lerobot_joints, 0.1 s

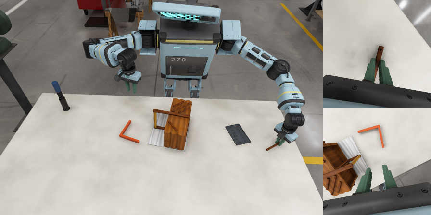R joints 116 66 -77 122 100 -102 77, 401 -309 1051, 0 0 -100, -34 -94 0, 28. L joints 86 60 -82 60 86 -70 120, 516 556 773, 0 0 -100, 86 51 0, 11. Torso joints 438. Base. Camera 1283 -98 1823, -70 -4 -71, -5 100 0
{"right_j1.pos": 116.3, "right_j2.pos": 66.2, "right_j3.pos": -77.4, "right_j4.pos": 122.2, "right_j5.pos": 99.7, "right_j6.pos": -102.3, "right_j7.pos": 77.2, "right_grip.pos": 25, "left_j1.pos": 85.8, "left_j2.pos": 59.6, "left_j3.pos": -81.6, "left_j4.pos": 59.6, "left_j5.pos": 85.7, "left_j6.pos": -70.3, "left_j7.pos": 120.2, "left_grip.pos": 10, "t1.pos": 438.1, "forward.pos": 0.0, "left.pos": 0.0, "turn_left.pos": 0.0}

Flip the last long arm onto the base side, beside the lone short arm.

{"right_j1.pos": 116.3, "right_j2.pos": 66.3, "right_j3.pos": -77.4, "right_j4.pos": 122.2, "right_j5.pos": 99.7, "right_j6.pos": -102.3, "right_j7.pos": 77.1, "right_grip.pos": 28, "left_j1.pos": 86.8, "left_j2.pos": 60.6, "left_j3.pos": -81.3, "left_j4.pos": 62.2, "left_j5.pos": 85.2, "left_j6.pos": -71.6, "left_j7.pos": 121.9, "left_grip.pos": 7, "t1.pos": 438.1, "forward.pos": 0.0, "left.pos": -0.1, "turn_left.pos": 0.0}
